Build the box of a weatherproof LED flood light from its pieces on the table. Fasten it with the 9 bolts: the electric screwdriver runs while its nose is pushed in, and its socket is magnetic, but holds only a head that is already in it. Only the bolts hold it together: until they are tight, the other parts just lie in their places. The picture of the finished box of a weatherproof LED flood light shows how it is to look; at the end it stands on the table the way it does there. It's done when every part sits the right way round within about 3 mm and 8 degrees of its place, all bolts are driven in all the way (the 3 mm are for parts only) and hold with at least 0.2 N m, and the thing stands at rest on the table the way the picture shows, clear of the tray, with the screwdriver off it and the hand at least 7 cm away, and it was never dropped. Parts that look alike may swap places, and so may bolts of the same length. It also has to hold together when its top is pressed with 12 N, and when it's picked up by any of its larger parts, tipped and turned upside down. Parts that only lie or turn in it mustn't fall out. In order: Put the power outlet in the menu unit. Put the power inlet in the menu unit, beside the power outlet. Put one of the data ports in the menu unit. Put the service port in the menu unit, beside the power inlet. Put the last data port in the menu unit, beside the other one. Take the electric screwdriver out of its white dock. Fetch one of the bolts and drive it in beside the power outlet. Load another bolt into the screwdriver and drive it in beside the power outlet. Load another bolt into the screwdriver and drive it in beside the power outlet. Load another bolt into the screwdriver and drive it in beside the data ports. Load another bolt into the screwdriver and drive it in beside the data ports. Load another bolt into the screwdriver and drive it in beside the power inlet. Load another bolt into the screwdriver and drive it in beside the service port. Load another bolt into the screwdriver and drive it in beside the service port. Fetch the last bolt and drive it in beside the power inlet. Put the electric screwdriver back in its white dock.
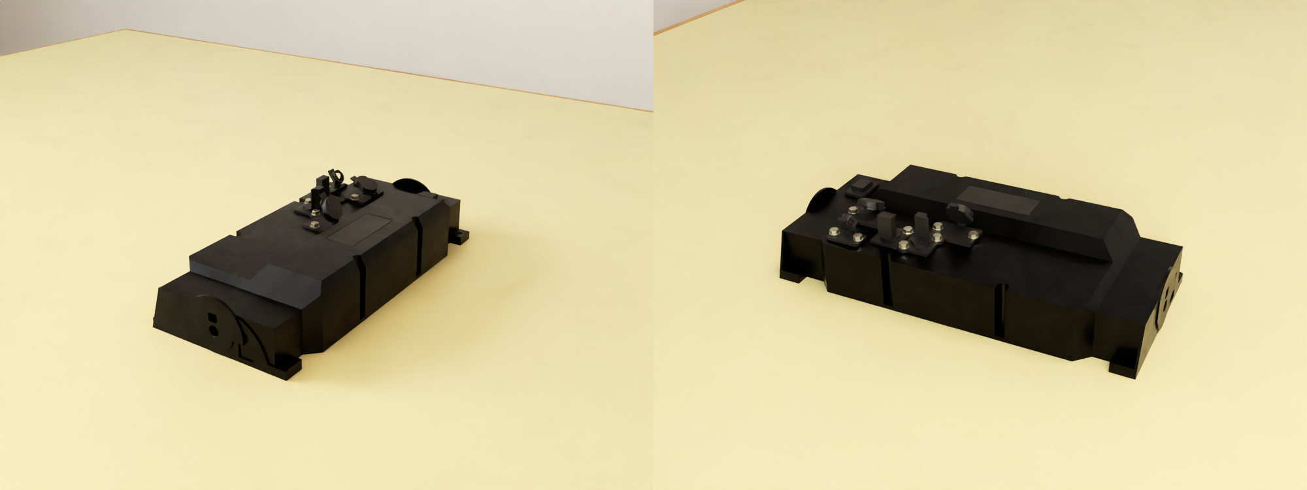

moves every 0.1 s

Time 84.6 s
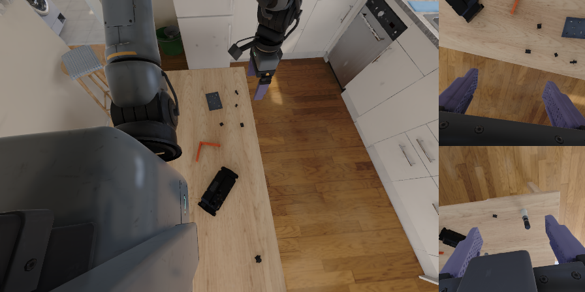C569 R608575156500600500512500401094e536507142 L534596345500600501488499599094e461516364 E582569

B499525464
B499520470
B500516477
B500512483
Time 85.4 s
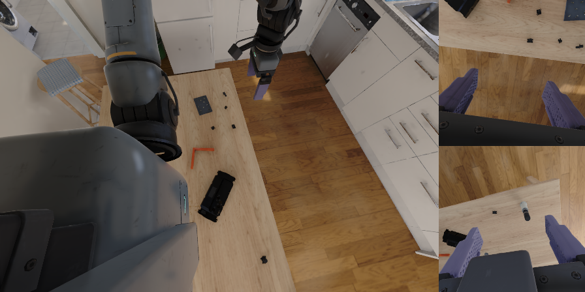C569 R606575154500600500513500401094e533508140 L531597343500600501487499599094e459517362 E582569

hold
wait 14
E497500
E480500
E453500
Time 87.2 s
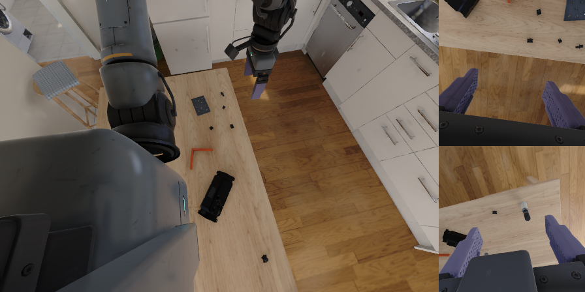C569 R608575157500600500515500401094e535508141 L528597343500600501485499599094e457517361 E580569

E420499
E390499
E366498
E353498
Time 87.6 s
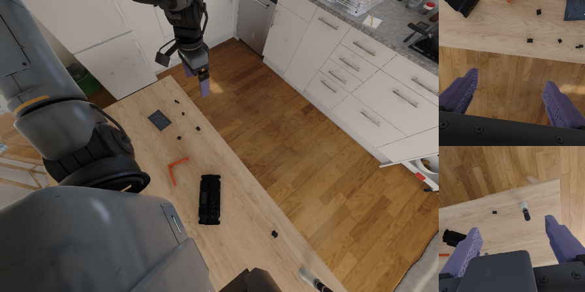C569 R630577209500600500554500416094e570509164 L481599347500600501446499584094e408518334 E552568

E351498
E360499
E379499
E407499
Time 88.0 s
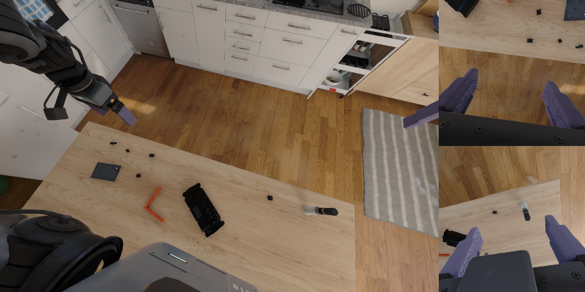C568 R623576290500600500593500463094e600508219 L421598316499600500407499537094e370517263 E521568

E443499
hold
hold
hold
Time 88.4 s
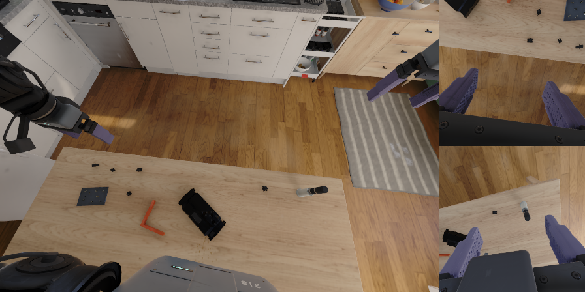C568 R611574315500600500598500482094e602506241 L408596300499600500402499517094e368515238 E510568

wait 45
L500500500500500500462
L499505500
L497511500e499501499
L494522500501499500500e499501498
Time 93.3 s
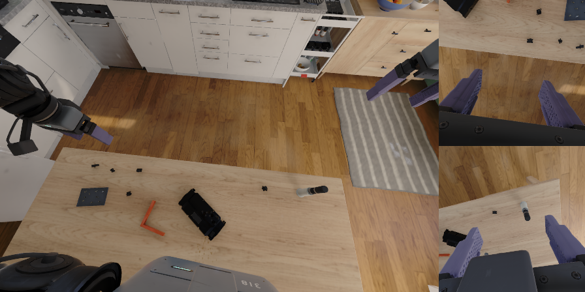C568 R610574315500600500598500482094e602507241 L408597299499600500401499517083e368516237 E510568

L491532500502498500500
L490542501503498500500
L490547502503498500500
L489548501503498500500e488525507
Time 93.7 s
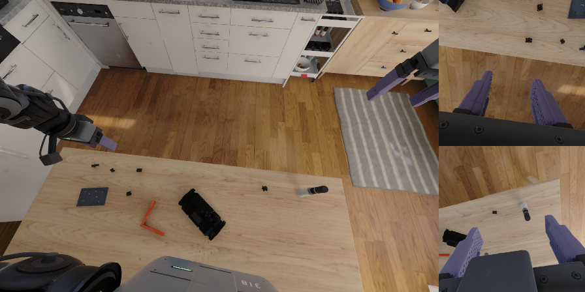C568 R610574315500600500598500482094e602506241 L403615300499600504401499514056e363524239 E510568

L488548500503498500500
L487548500503497500500
L487549501503497500500
L488547502503498500500
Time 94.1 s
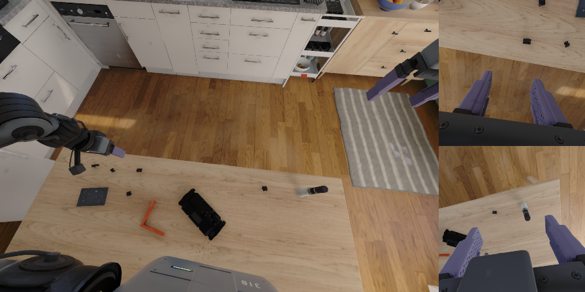C568 R610574315500600500598500482094e602506241 L397637300499600507401498510056e358536242 E510568

L489545502502498500500e493526506
L488545502503498500500
L486546501503498500500
L486548499503498500500
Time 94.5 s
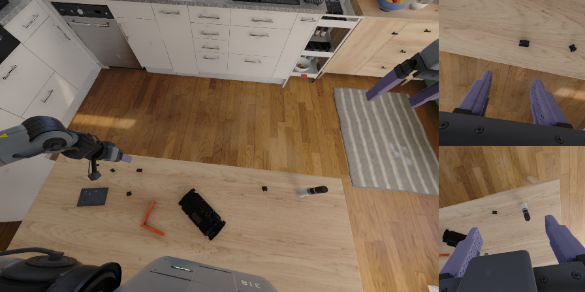C567 R603576315500600500598500480094e594509241 L385659305500599511400499510056e347551249 E510568

L487548500503498500500
L488548501503497500500
L488547502503497500500
L489544501503498500500
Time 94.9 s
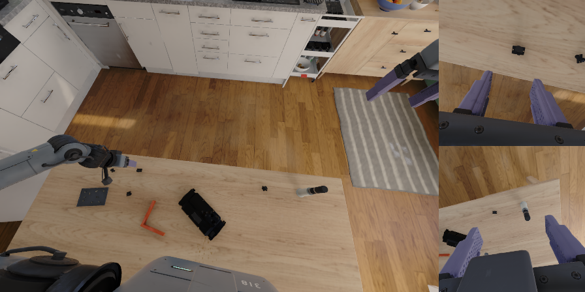C567 R603576315500600500598500480094e594508241 L379681306500599515400499506056e344568247 E510568

L489539500502499500500
L492529499502499500500
L495518500
L497508500501499500500
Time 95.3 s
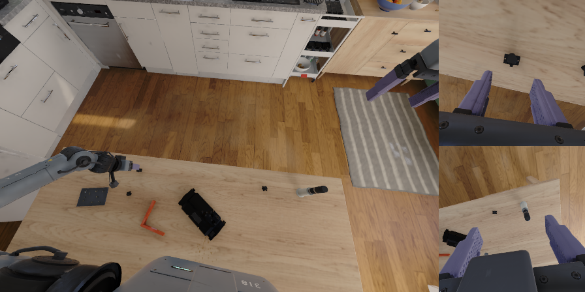C567 R603576315500600500598500480094e594508241 L376694306500599517400499504056e345580244 E510568

L499503500
hold
hold
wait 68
L500501500
